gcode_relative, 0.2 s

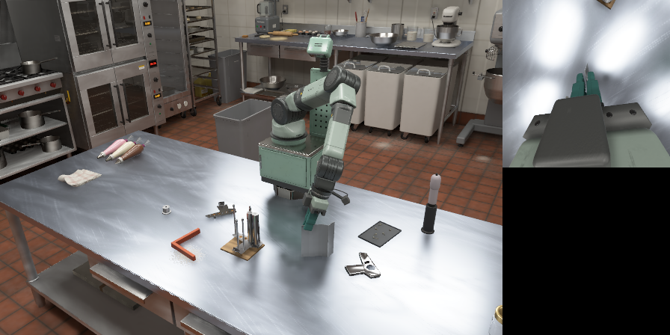R 408 295 133, 19 -23 -95, -78 -63 0, 8. Camera 1507 891 947, -72 -54 -43, -59 81 -4

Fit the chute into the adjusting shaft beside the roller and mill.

G91 G1 X5.9 Y-8.2 Z-3.5 A5.6 B4.2 C0.2 S9.1
